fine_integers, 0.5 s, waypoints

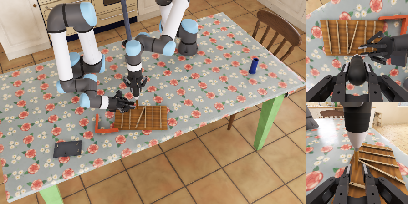R 449 -191 827, 16 90 -41, 99 -17 1, 26. L 455 -153 955, 4 -2 -100, -42 -91 1, 35. Camera 1603 -565 2151, -62 28 -73, 42 91 -1
44927,-19084,82741,-16608,-14009,-10854,2600,45530,-15283,95461,30542,-6670,668,3538

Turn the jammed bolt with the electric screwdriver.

44939,-19080,82748,-16617,-14009,-10851,2600,45533,-15286,95461,30543,-6670,683,2530
